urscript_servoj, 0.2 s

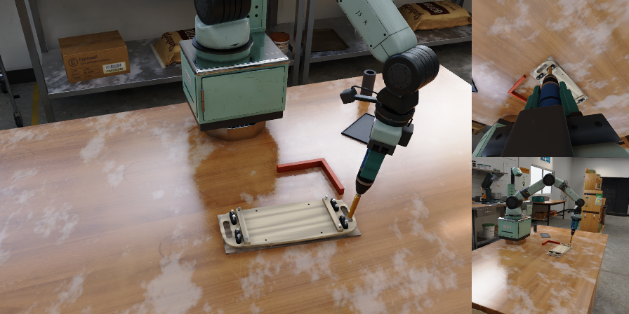R joints -12 50 11 80 -13 59 -26, 524 129 952, -11 -9 -99, 79 -61 -3, 36. Camera 1178 -361 1541, -77 24 -59, 30 95 0
servoj([-0.2017, 0.8710, 0.1916, 1.3929, -0.2308, 1.0335, -0.4468])
rq_move(156)

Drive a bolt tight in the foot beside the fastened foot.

servoj([-0.1447, 0.7956, 0.2161, 1.5337, -0.2153, 0.8651, -0.4731])
rq_move(182)
